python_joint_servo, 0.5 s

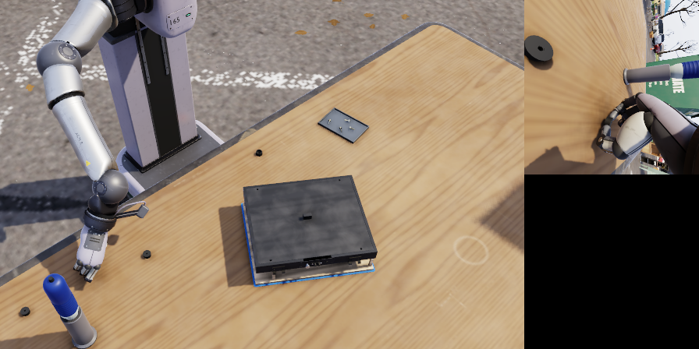R joints 106 57 38 60 -109 -53 51, 522 -557 767, -32 -30 -90, 74 -67 -4, 6, tips 15 25 90, 15 51 91, 5 37 57, -8 35 51. Torso joints 661. Base. Camera 1203 -682 1788, -47 43 -77, 66 75 1
arm.servo_j([1.848, 0.993, 0.662, 1.042, -1.900, -0.933, 0.895])
arm.gripper.move(0.006)
arm.move_thumb(0.015, 0.025, 0.090)
arm.move_index(0.015, 0.051, 0.091)
arm.move_middle(0.005, 0.037, 0.057)
arm.move_ring(-0.008, 0.035, 0.051)
torso.move(0.661)
base.move(0.000, 0.000, 0.000)

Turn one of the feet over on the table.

arm.servo_j([1.887, 1.224, 0.771, 1.107, -1.671, -0.678, 0.763])
arm.gripper.move(0.003)
arm.move_thumb(0.015, 0.027, 0.089)
arm.move_index(0.015, 0.049, 0.090)
arm.move_middle(0.005, 0.037, 0.058)
